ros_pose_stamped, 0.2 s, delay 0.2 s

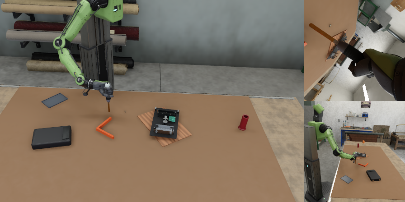R 473 -443 948, 93 -36 -3, 36 93 -3, 0, tips 35 64 103, 20 38 67, 6 37 66, -9 35 60. Base. Camera 1465 -1413 1953, -46 65 -60, 79 60 4
pose: {position: {x: 0.4728, y: -0.4429, z: 0.9484}, orientation: {x: 0.122, y: 0.708, z: -0.139, w: 0.681}}
gripper: {position: 0.0000}
thumb: {thumb_x: 0.0346, thumb_y: 0.0640, thumb_z: 0.1025}
index: {index_x: 0.0200, index_y: 0.0383, index_z: 0.0666}
middle: {middle_x: 0.0059, middle_y: 0.0373, middle_z: 0.0661}
ring: {ring_x: -0.0095, ring_y: 0.0354, ring_z: 0.0597}
base: {forward: 0.0000, left: 0.0000, turn_left: 0.000}

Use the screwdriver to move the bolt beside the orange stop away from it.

pose: {position: {x: 0.4884, y: -0.4952, z: 0.9891}, orientation: {x: 0.112, y: 0.686, z: -0.119, w: 0.709}}
thumb: {thumb_x: 0.0341, thumb_y: 0.0647, thumb_z: 0.1024}
index: {index_x: 0.0209, index_y: 0.0444, index_z: 0.0567}
middle: {middle_x: 0.0052, middle_y: 0.0482, middle_z: 0.0609}
ring: {ring_x: -0.0107, ring_y: 0.0424, ring_z: 0.0528}
